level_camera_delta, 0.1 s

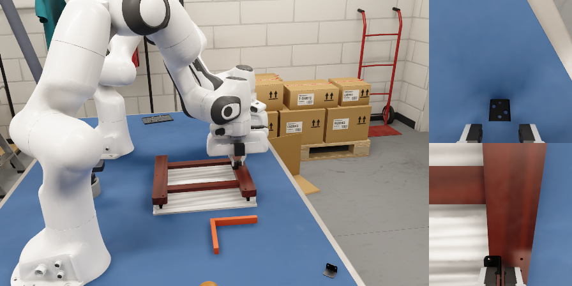R 60 540 1142, 0 100 -1, 99 0 11, 7. L 110 578 1507, 0 100 0, 86 0 -52, 36. Camera 618, -1 38 93, 100 3 0

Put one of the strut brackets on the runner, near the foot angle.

R500500500500500500501 L500504500500500500500
